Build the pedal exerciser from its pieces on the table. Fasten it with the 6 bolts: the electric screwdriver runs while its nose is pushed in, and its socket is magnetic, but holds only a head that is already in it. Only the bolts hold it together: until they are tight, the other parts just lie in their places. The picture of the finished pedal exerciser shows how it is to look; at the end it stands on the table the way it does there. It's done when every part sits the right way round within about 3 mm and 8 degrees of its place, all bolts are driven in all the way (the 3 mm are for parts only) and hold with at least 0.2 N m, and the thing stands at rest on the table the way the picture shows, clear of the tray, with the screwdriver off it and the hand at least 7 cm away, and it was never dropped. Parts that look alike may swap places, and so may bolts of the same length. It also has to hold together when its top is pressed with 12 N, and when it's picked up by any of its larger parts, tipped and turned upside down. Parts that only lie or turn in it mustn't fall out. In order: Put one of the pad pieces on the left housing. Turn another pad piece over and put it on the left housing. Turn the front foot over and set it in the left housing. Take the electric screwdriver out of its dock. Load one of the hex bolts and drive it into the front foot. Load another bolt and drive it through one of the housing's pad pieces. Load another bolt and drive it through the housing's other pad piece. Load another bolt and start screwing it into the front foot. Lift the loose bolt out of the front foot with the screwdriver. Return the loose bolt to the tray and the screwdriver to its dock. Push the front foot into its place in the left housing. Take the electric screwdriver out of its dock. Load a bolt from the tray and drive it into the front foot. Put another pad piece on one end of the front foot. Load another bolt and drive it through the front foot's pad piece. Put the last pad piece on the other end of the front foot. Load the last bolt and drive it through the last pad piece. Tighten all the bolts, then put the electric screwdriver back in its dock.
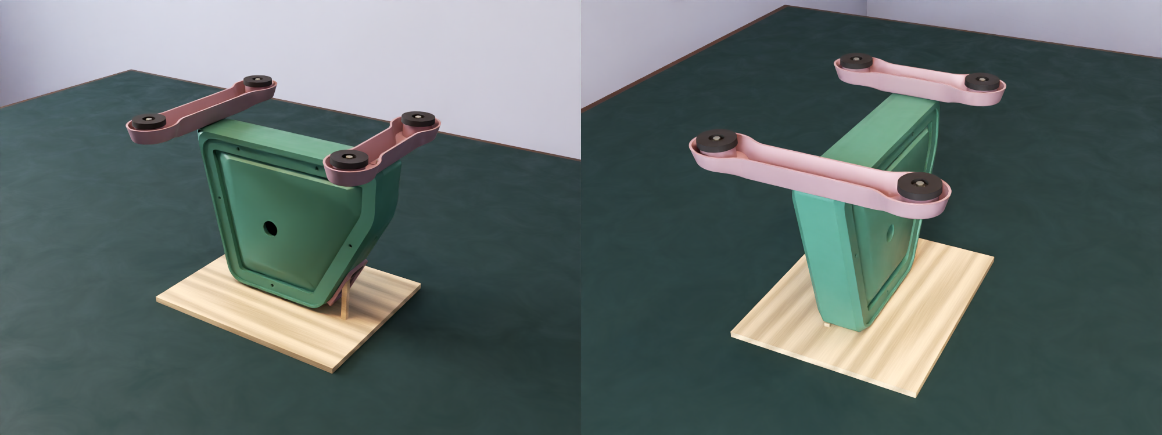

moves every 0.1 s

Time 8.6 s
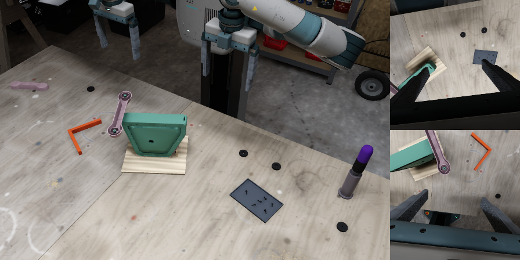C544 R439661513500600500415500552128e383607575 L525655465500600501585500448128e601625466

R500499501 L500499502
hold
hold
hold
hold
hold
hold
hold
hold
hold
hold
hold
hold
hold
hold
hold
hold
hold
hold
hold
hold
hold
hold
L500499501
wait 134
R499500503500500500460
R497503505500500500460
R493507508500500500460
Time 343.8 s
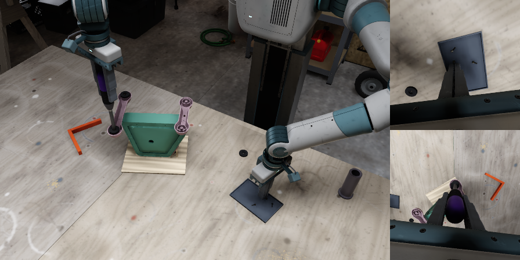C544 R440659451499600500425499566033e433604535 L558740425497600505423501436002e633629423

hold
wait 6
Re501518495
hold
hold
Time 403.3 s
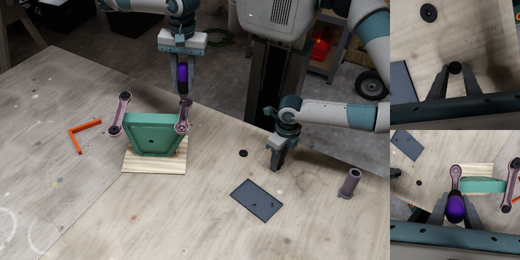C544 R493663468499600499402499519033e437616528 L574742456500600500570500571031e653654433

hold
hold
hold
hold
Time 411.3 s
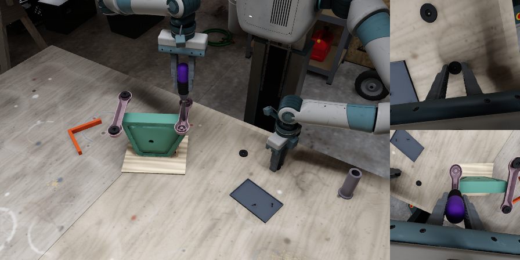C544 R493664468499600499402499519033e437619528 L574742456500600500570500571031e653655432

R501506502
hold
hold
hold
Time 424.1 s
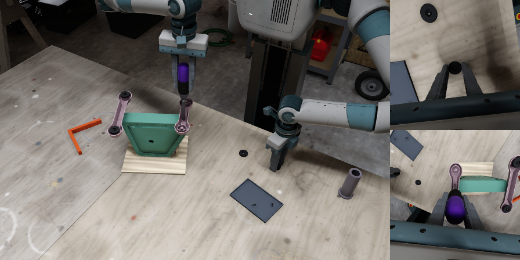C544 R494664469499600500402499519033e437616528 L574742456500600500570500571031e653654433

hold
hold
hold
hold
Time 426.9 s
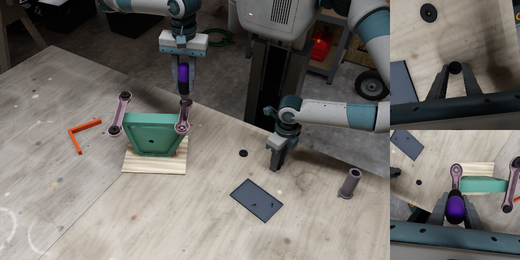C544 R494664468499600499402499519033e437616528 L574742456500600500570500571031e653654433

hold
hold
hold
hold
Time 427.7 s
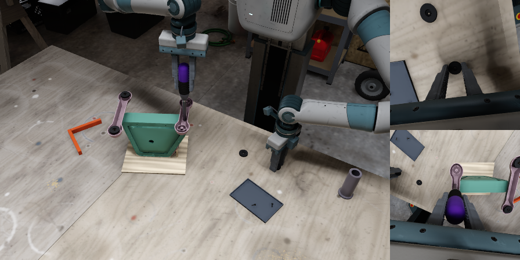C544 R494664468500600499402500519032e437617528 L574742456500600500570500571031e653654433

hold
hold
hold
hold
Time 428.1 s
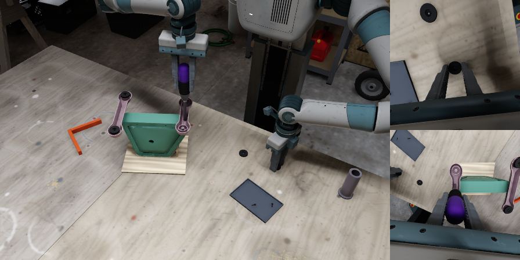C544 R494664468500600500402500519033e437617528 L574742456500600500570500571031e653654433

hold
hold
hold
hold
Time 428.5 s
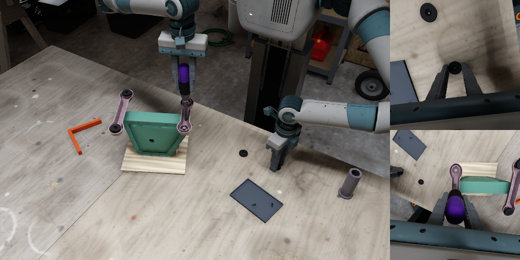C544 R494664468502600500402502518033e437617529 L574742456500600500570500571031e653654433

hold
hold
hold
hold
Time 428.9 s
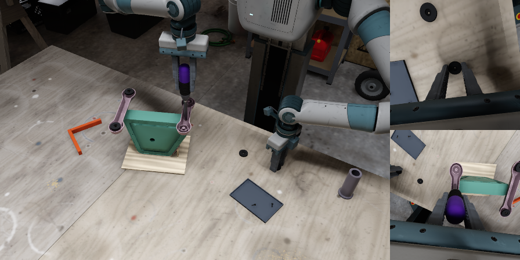C544 R495664468502600501402501518033e438617528 L575742456500600501570500571031e653654433

hold
hold
R498505502
R498504501
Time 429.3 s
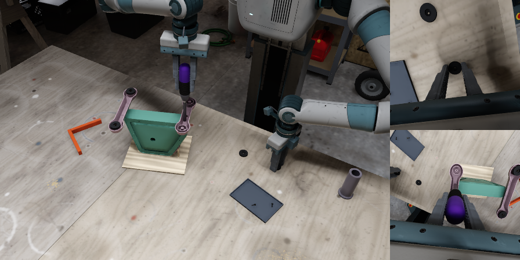C544 R494664468498600501402498518033e438617528 L575742456500600501570500571031e653654433

hold
hold
hold
hold
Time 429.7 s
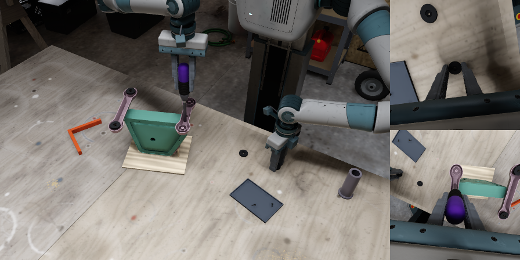C544 R494664469499600498402500518033e437617529 L574741457500600500570500571031e653654433

R499504502
hold
hold
hold
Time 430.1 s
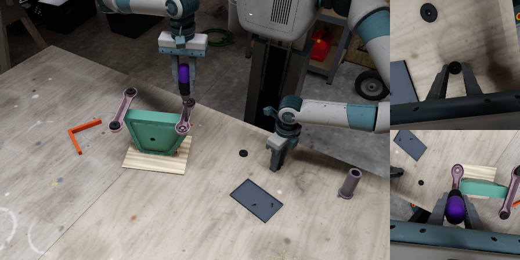C544 R494664468502600499402502518033e437618529 L574742456500600500570500571031e653654433

hold
hold
hold
hold
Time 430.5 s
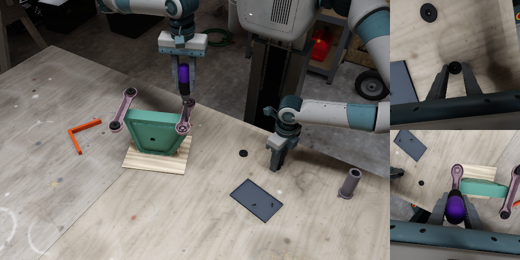C544 R494664468502600498402502519033e436618529 L574742456500600500570500571031e653654433

hold
hold
hold
hold
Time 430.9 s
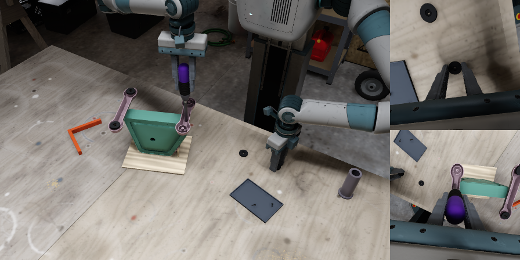C544 R494664468502600498402502519033e436618529 L574742456500600500570500571031e653654433

hold
hold
hold
hold
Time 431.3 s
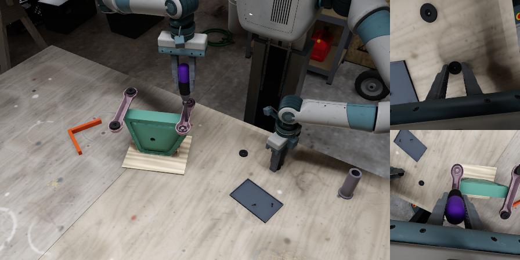C544 R494664468502600498402502519033e436618529 L574742456500600500570500571031e653654433

hold
hold
hold
hold
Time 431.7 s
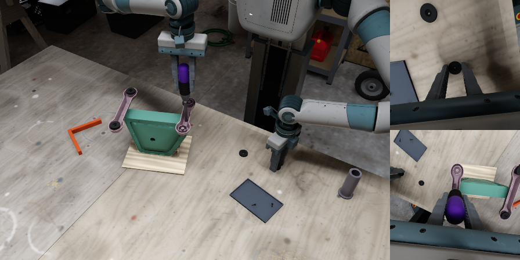C544 R494664468502600498402502519033e436618529 L574742456500600500570500571031e653654433

hold
hold
hold
hold
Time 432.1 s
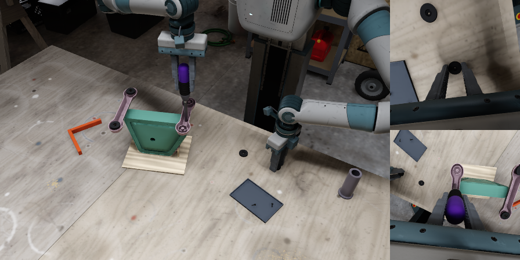C544 R494664468502600499402502519033e436618529 L574742456500600500570500571031e653654433

hold
hold
hold
hold
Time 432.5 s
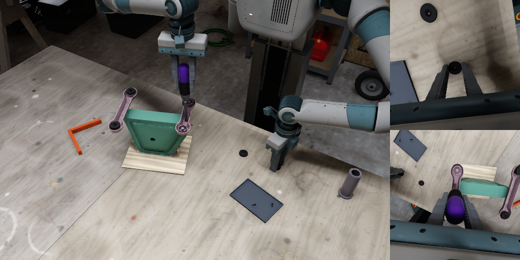C544 R494664468502600498402502519033e436618529 L574742456500600500570500571031e653654433

hold
hold
hold
hold
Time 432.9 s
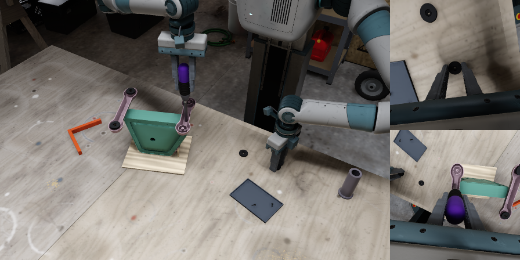C544 R494664468502600498402503519033e436618529 L574742456500600500570500571031e653654433

hold
hold
hold
hold
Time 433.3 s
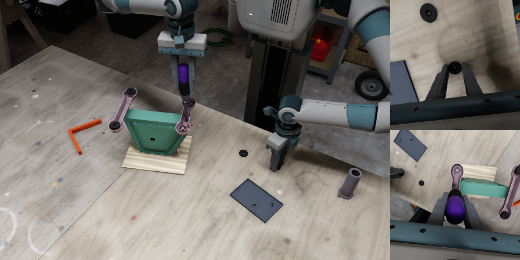C544 R494664468502600498402503519033e436618530 L574742456500600500570500571031e653654433

hold
hold
hold
hold
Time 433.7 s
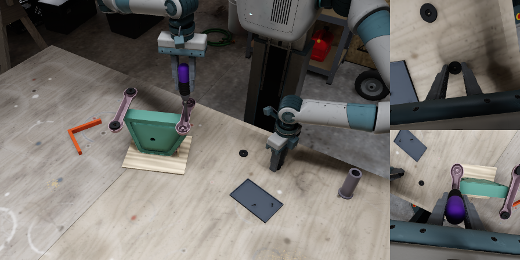C544 R494664468502600498402503519033e436618529 L574742456500600500570500571031e653654433

hold
hold
hold
hold
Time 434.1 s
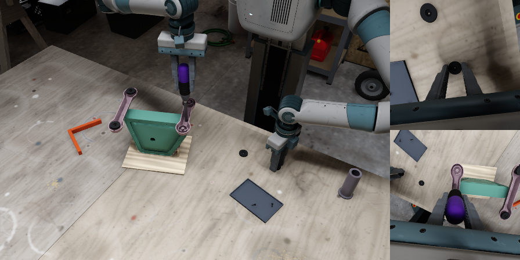C544 R494664468502600498402503519033e436618529 L574742456500600500570500571031e653654433

hold
hold
hold
hold
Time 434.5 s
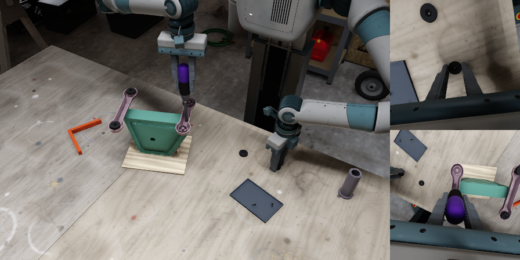C544 R494664468503600498402503519033e436618530 L574742456500600500570500571031e653654433

hold
hold
hold
hold
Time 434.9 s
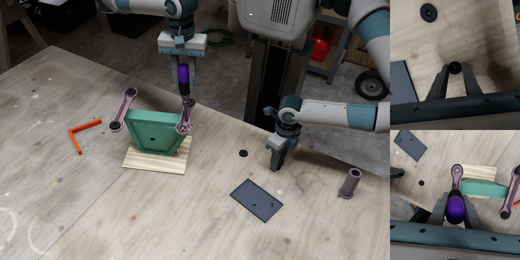C544 R494664468502600498402503519033e436618529 L574742456500600500570500571031e653654433

hold
R498502502
R498499502e502492497
R498498503e502487498
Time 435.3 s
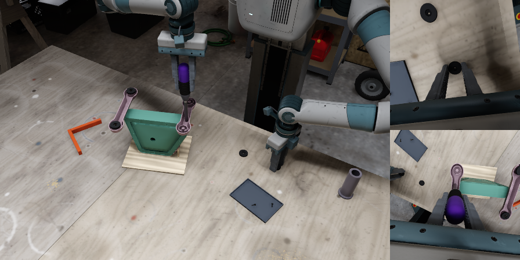C544 R494664468503600499402503519033e436617530 L574742456500600500570500571031e653654433

R498497503e502483498
R498498502
hold
hold
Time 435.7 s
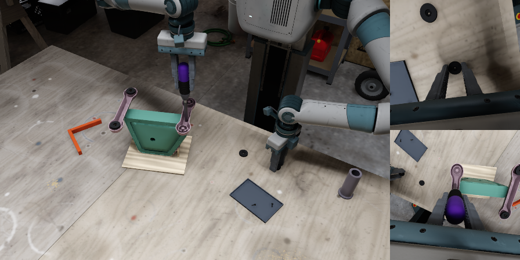C544 R494664468502600499402502519033e436614530 L574742456500600500570500571031e653655432

hold
hold
hold
hold
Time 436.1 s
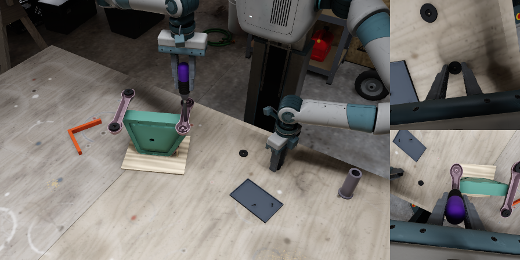C544 R494664468501600499402502519033e436613530 L574742456500600500570500571031e653655432

R500499502502500503500
hold
hold
R499499502502500503500
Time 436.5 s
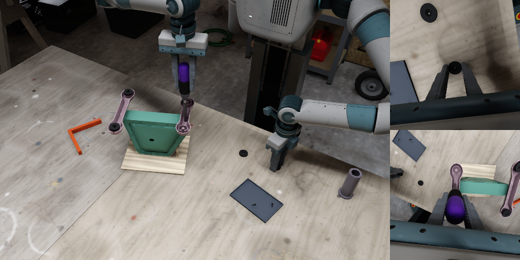C544 R494664468501600499402501519033e436613530 L574742456500600500570500571031e653655432

hold
hold
hold
hold
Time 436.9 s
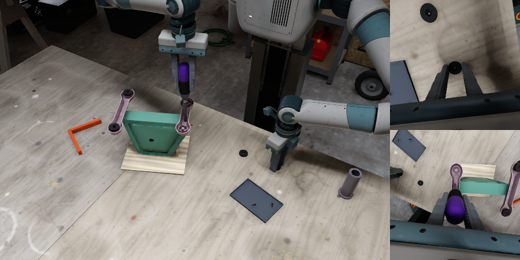C544 R494664468501600499402501519033e437613529 L574742456500600500570500571031e654655432

hold
hold
hold
hold
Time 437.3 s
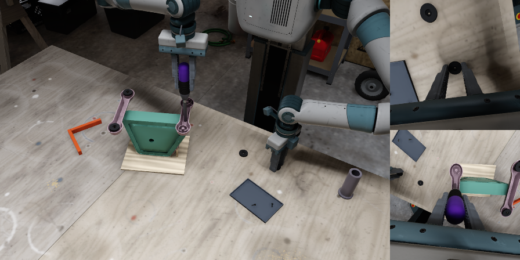C544 R494664468501600499402501519033e437613529 L574742456500600500570500571031e654655432

hold
hold
hold
hold
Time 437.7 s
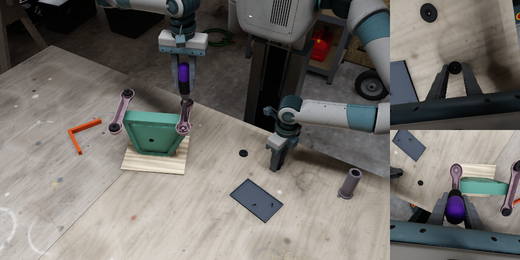C544 R494664468501600499402501519033e437613529 L574742456500600500570500571031e653655432

hold
hold
hold
hold
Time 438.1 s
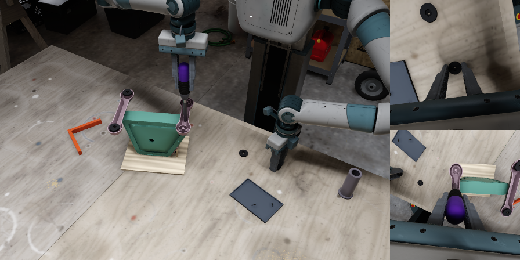C544 R494664468500600499402501519033e437613529 L574742456500600500570500571031e653655432

hold
hold
hold
hold
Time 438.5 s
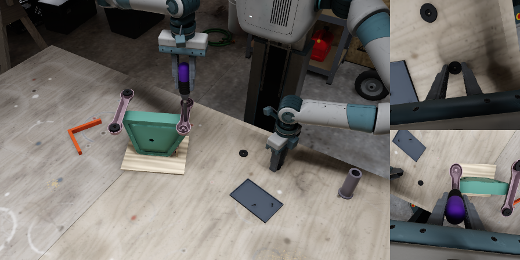C544 R494664468501600499402501519033e437613530 L574742456500600500570500571031e653655432

hold
hold
hold
hold
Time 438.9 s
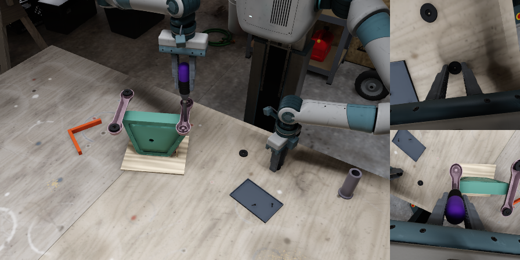C544 R494664468501600499402501519033e437613529 L574742456500600500570500571031e653655432

hold
hold
hold
hold
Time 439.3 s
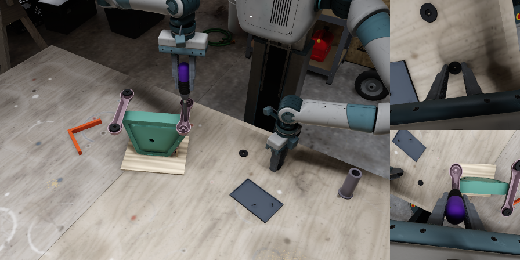C544 R494664468501600499402501519033e437613530 L574742456500600500570500571031e653655432

hold
hold
hold
hold
